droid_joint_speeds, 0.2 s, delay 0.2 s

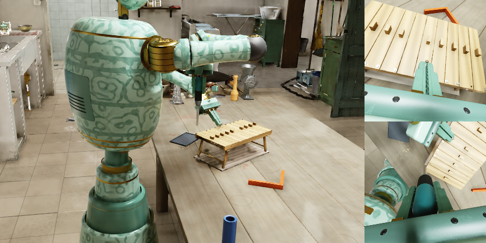R joints 101 38 -93 129 -120 106 17, 340 -124 1065, 0 0 -100, 65 -76 0, 31. L joints 70 9 -98 73 -82 33 -56, 458 -144 897, 0 -78 -63, -100 0 0, 2. Torso joints 381. Base. Camera -816 -1275 1507, 64 69 -34, 74 -67 2

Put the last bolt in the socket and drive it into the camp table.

[-0.07, -0.55, 0.03, -0.87, -0.08, 0.05, 0.45, 1.00, -0.78, 0.36, 0.93, -0.36, 0.87, 1.06, -2.28, 0.97, 0.000, 0.000, 0.000, 0.00]
